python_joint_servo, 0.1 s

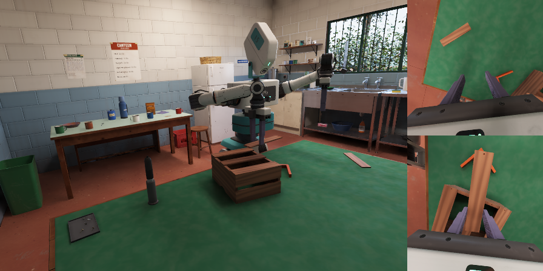R joints 97 67 -83 110 -83 101 -47, 415 -326 217, 0 1 -100, 100 2 0, 46. L joints 114 30 -89 89 111 -103 -88, 459 130 328, 0 0 -100, 50 -87 0, 62. Torso joints 332. Base. Camera 1207 -1101 555, -83 49 -26, 52 85 -5
right.servo_j([1.688, 1.161, -1.455, 1.916, -1.441, 1.762, -0.821])
right.gripper.move(0.046)
left.servo_j([1.995, 0.516, -1.555, 1.545, 1.940, -1.798, -1.544])
left.gripper.move(0.062)
torso.move(0.332)
base.move(0.000, 0.000, 0.000)

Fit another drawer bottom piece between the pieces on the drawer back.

right.servo_j([1.680, 1.218, -1.446, 1.802, -1.480, 1.785, -0.926])
right.gripper.move(0.036)
left.servo_j([1.995, 0.515, -1.555, 1.544, 1.939, -1.798, -1.544])
